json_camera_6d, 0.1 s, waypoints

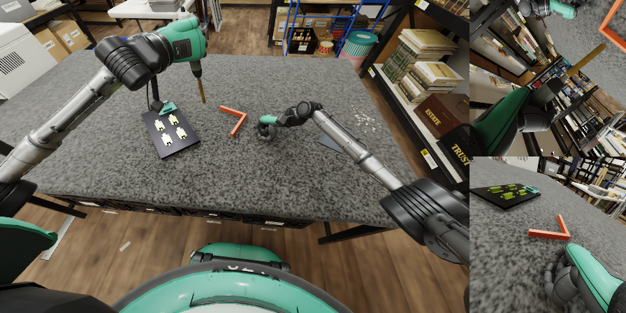R 106 -70 661, -23 69 69, -61 -65 45, 0, tips 18 41 106, 19 54 107, 7 45 64, -10 42 57, -22 41 52. L -116 -308 416, -17 -79 58, -98 9 -17, 0, tips 34 -64 103, 20 -40 66, 6 -38 66, -10 -34 62, -22 -33 59. Base. Camera 508, -1 -55 -83
{"right": {"position": [0.106, -0.070, 0.661], "rotation": [-0.762, 0.313, -0.567, -0.606, -0.654, 0.452], "gripper": 0.000, "thumb": [0.018, 0.041, 0.106], "index": [0.019, 0.054, 0.107], "middle": [0.007, 0.045, 0.064], "ring": [-0.010, 0.042, 0.057], "little": [-0.022, 0.041, 0.052]}, "left": {"position": [-0.116, -0.308, 0.416], "rotation": [-0.079, 0.603, 0.794, -0.982, 0.091, -0.166], "gripper": 0.000, "thumb": [0.034, -0.064, 0.103], "index": [0.020, -0.040, 0.066], "middle": [0.006, -0.038, 0.066], "ring": [-0.010, -0.034, 0.062], "little": [-0.022, -0.033, 0.059]}, "base": [0.000, 0.000, 0.000]}

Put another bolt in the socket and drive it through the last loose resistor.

{"right": {"position": [0.106, -0.074, 0.653], "rotation": [-0.762, 0.318, -0.565, -0.607, -0.654, 0.451], "gripper": 0.000, "thumb": [0.018, 0.043, 0.104], "index": [0.019, 0.051, 0.106], "middle": [0.007, 0.045, 0.064], "ring": [-0.010, 0.042, 0.057], "little": [-0.021, 0.041, 0.052]}, "left": {"position": [-0.115, -0.308, 0.415], "rotation": [-0.076, 0.609, 0.790, -0.984, 0.083, -0.159], "gripper": 0.000, "thumb": [0.034, -0.065, 0.102], "index": [0.022, -0.048, 0.058], "middle": [0.005, -0.045, 0.058], "ring": [-0.010, -0.041, 0.054], "little": [-0.022, -0.040, 0.048]}, "base": [0.000, -0.001, 0.000]}
